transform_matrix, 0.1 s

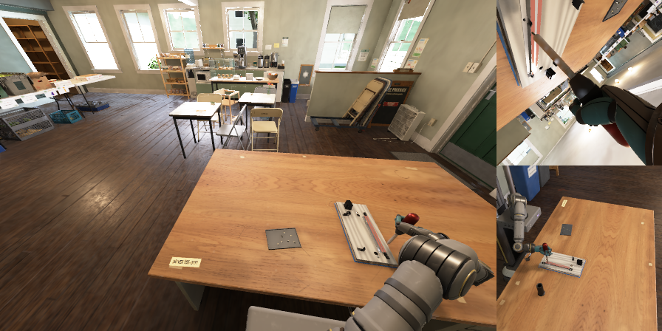R 519 -389 179, 94 -32 -8, 31 94 -11, 0, tips 30 55 85, 16 30 60, 4 29 60. Base. Camera 26 169 735, 80 11 -59, 13 -99 0
matrix: -0.109 0.314 0.943 0.519 -0.082 0.943 -0.324 -0.389 -0.991 -0.112 -0.077 0.179; gripper: 0.000; thumb: 0.030 0.055 0.085; index: 0.016 0.030 0.060; middle: 0.004 0.029 0.060
base: 0.000 0.000 0.000

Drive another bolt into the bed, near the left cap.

matrix: -0.111 0.328 0.938 0.519 -0.074 0.938 -0.337 -0.391 -0.991 -0.107 -0.080 0.165; thumb: 0.028 0.063 0.079; index: 0.017 0.036 0.043; middle: 0.004 0.039 0.046
